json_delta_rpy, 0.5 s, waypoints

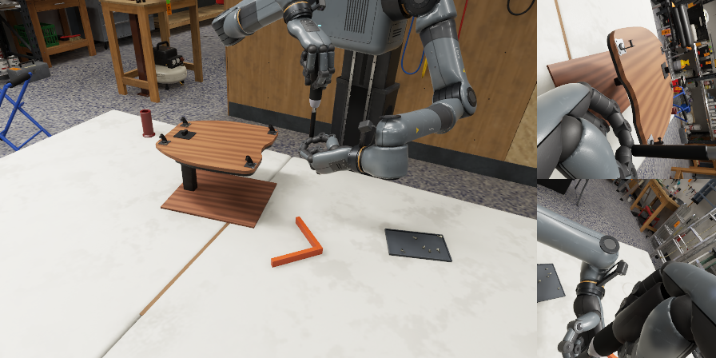R 482 163 1133, 2 6 -100, 36 93 7, 15, tips 7 30 122, 25 64 125, 6 59 124, -14 43 56. L 475 158 978, -50 -86 7, -70 45 55, 0, tips 17 -40 107, 24 -52 109, 6 -44 66, -13 -42 59. Base. Camera 1197 638 1406, -64 -55 -54, -66 75 2

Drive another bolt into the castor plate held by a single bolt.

{"right": {"position": {"x": -1.1, "y": 1.6, "z": 0.0}, "rotation": {"roll": 0.0, "pitch": 0.0, "yaw": 21.1}, "grip": 0.00, "thumb": {"thumb_x": 10.8, "thumb_y": 32.9, "thumb_z": -14.0}, "index": {"index_x": -2.0, "index_y": -19.8, "index_z": -7.3}, "middle": {"middle_x": 0.0, "middle_y": -13.1, "middle_z": -7.0}, "ring": {"ring_x": 0.1, "ring_y": 0.0, "ring_z": -0.1}}, "left": {"position": {"x": -0.2, "y": 0.1, "z": 0.7}, "rotation": {"roll": 0.0, "pitch": -0.1, "yaw": 0.0}, "thumb": {"thumb_x": 1.2, "thumb_y": -1.7, "thumb_z": -0.3}, "index": {"index_x": 0.0, "index_y": 3.8, "index_z": -2.3}, "middle": {"middle_x": 0.0, "middle_y": 0.0, "middle_z": 0.6}, "ring": {"ring_x": 0.2, "ring_y": 0.1, "ring_z": 0.6}}, "base": {"forward": -0.1, "left": 0.0, "turn_left": 0.0}}
